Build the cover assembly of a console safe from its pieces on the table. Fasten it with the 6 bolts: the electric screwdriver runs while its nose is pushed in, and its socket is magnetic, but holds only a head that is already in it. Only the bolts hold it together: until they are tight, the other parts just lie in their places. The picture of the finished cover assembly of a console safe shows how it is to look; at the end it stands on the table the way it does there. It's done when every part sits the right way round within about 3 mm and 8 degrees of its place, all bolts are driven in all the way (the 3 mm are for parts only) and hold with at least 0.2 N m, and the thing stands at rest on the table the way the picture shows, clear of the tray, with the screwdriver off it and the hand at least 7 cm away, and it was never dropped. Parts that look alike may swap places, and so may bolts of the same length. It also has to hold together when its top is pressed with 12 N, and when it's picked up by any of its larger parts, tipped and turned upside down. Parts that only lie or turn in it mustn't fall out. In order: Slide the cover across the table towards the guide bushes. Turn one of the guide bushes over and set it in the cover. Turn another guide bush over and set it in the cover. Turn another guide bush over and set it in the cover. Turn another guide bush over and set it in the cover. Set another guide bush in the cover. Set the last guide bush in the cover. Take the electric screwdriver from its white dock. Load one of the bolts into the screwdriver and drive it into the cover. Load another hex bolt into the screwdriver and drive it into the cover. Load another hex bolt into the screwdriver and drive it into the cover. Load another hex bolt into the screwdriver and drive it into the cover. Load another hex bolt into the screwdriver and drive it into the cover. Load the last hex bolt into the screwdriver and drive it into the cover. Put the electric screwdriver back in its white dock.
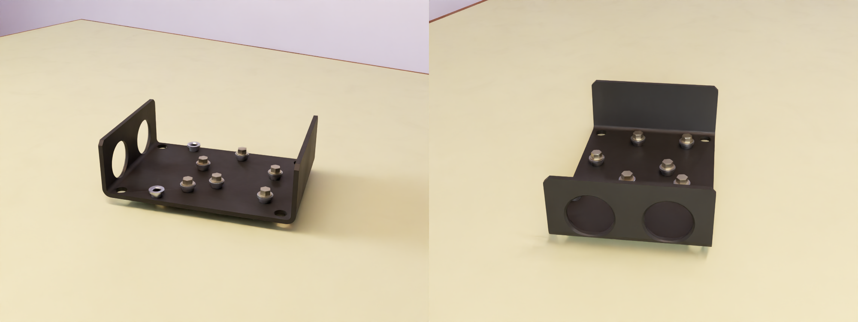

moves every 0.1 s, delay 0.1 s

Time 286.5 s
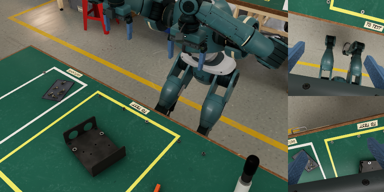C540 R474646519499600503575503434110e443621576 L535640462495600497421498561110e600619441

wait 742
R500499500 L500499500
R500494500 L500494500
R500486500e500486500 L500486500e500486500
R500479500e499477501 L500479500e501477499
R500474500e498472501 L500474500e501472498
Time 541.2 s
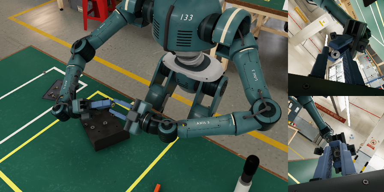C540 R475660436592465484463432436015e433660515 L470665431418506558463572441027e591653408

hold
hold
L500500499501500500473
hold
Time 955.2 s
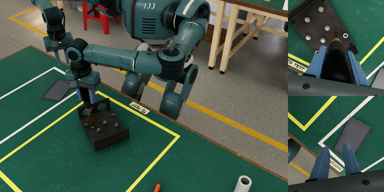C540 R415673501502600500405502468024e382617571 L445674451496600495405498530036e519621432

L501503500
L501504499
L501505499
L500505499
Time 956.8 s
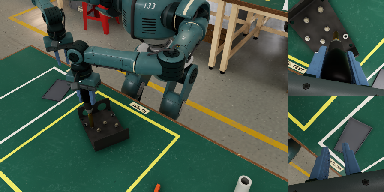C540 R415673501502600500405502468024e382617571 L445676450496600495405498530036e519622432

L501505500
L501505500
L501506500
hold
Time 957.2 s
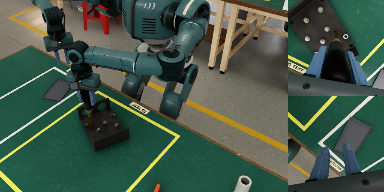C540 R415673501502600500405502468024e382617571 L445676451496600495405497530036e520622432

hold
L500506500
hold
hold
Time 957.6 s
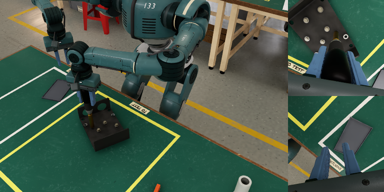C540 R415673501502600500405502468024e382617571 L445676451496600495405498530036e519623432

L501506500
hold
hold
hold
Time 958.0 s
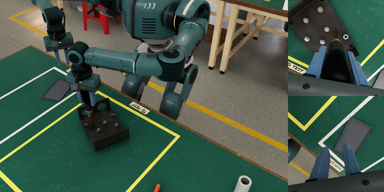C540 R415673501502600500405502468024e382617571 L445677451496600495405497530036e520623432

L500506500
hold
L501506500
hold
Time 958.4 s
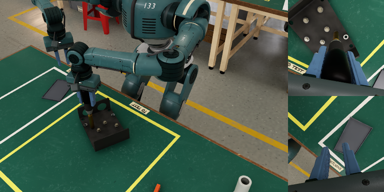C540 R415673501502600500405502468024e382617571 L445677451496600495405498530036e520623432

hold
L500506500
hold
hold
